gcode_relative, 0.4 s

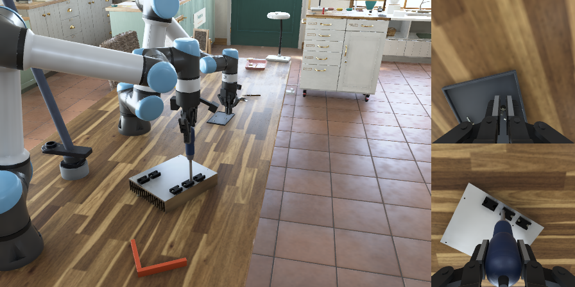R 466 -37 235, 0 -2 -100, 0 -100 2, 34. L 458 667 38, -1 -4 -100, 92 -39 0, 6. Camera 802 -1122 781, -20 87 -46, 97 22 0

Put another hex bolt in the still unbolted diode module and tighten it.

T1 G91 G1 X0.0 Y0.0 Z-0.5 A0.0 B0.0 C0.0 S24.3
T2 G91 G1 X-6.8 Y-52.2 Z27.0 A-2.0 B4.7 C10.9 S6.6
